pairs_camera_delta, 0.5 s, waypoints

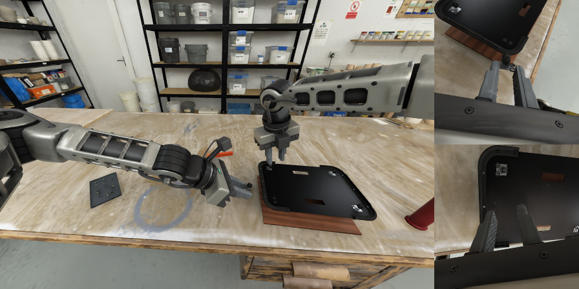R 186 44 476, 22 76 61, 96 -29 2, 30. L 73 122 397, 77 41 48, 22 54 -81, 20. Base. Head 14 34. Camera 478, 0 -83 -56

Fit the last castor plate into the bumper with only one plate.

R: position x=-3 y=+0 z=-11 rotation rx=-1.1 ry=-16.0 rz=-14.6 | L: position x=+5 y=+6 z=+3 rotation rx=+1.1 ry=+2.7 rz=-1.5 grip=-3 | base forward=+0 left=+0 turn_left=+0.0 | head pan=-0.3 tilt=+0.0
